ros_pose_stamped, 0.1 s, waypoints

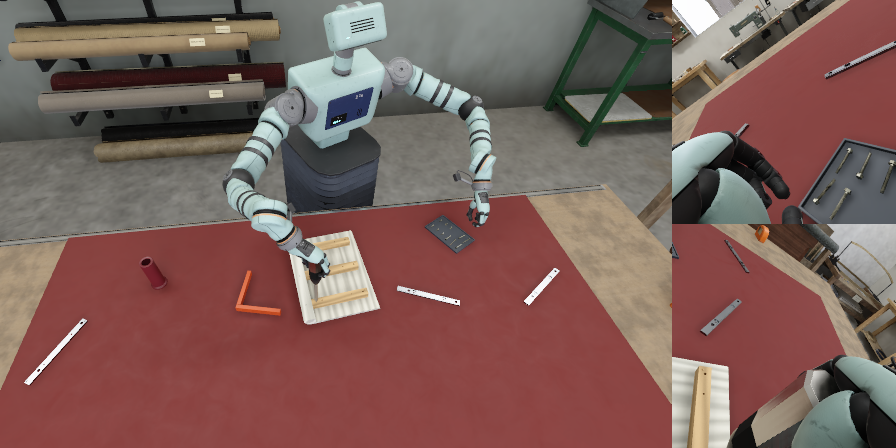R 593 -421 197, -4 7 -100, 86 51 0, 27, tips 14 19 104, 18 60 105, 4 59 105. L 634 173 55, 2 -22 -97, -95 30 -9, 3, tips 15 -28 91, 15 -50 92, 6 -37 62. Base. Camera 1072 -676 981, -55 37 -75, 54 84 1
right_pose: {position: {x: 0.5928, y: -0.4212, z: 0.1971}, orientation: {x: -0.496, y: -0.868, z: -0.019, w: 0.034}}
right_gripper: {position: 0.0271}
right_thumb: {thumb_x: 0.0136, thumb_y: 0.0194, thumb_z: 0.1042}
right_index: {index_x: 0.0179, index_y: 0.0595, index_z: 0.1051}
right_middle: {middle_x: 0.0037, middle_y: 0.0588, middle_z: 0.1047}
left_pose: {position: {x: 0.6335, y: 0.1728, z: 0.0551}, orientation: {x: 0.583, y: -0.805, z: 0.096, w: 0.057}}
left_gripper: {position: 0.0028}
left_thumb: {thumb_x: 0.0147, thumb_y: -0.0282, thumb_z: 0.0906}
left_index: {index_x: 0.0150, index_y: -0.0505, index_z: 0.0918}
left_middle: {middle_x: 0.0055, middle_y: -0.0368, middle_z: 0.0621}
base: {forward: 0.0000, left: 0.0000, turn_left: 0.000}

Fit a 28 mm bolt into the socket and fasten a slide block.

right_pose: {position: {x: 0.5926, y: -0.4220, z: 0.1875}, orientation: {x: -0.496, y: -0.867, z: -0.021, w: 0.041}}
right_gripper: {position: 0.0117}
right_thumb: {thumb_x: 0.0151, thumb_y: 0.0340, thumb_z: 0.1008}
right_index: {index_x: 0.0168, index_y: 0.0440, index_z: 0.1006}
right_middle: {middle_x: 0.0038, middle_y: 0.0578, middle_z: 0.1045}
left_pose: {position: {x: 0.6348, y: 0.1720, z: 0.0546}, orientation: {x: 0.585, y: -0.803, z: 0.098, w: 0.058}}
left_gripper: {position: 0.0032}
left_thumb: {thumb_x: 0.0147, thumb_y: -0.0277, thumb_z: 0.0904}
left_index: {index_x: 0.0152, index_y: -0.0505, index_z: 0.0912}
left_middle: {middle_x: 0.0055, middle_y: -0.0369, middle_z: 0.0618}
